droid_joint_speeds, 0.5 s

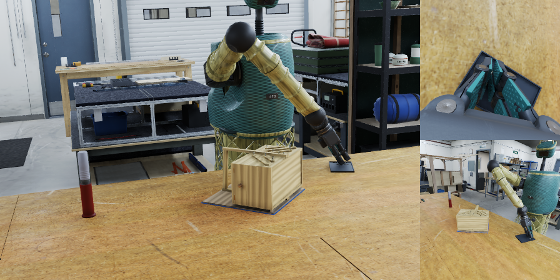R joints 113 8 46 122 -131 -20 -119, 523 190 31, 8 53 -85, 99 -16 0, 6. Torso joints 602. Base. Camera 2424 -895 626, -94 25 -22, 26 96 -5

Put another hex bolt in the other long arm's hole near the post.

[-0.11, 0.12, 0.10, 0.05, -0.07, -0.28, 0.21, 0.97, 0.000, 0.000, 0.000, 0.000]
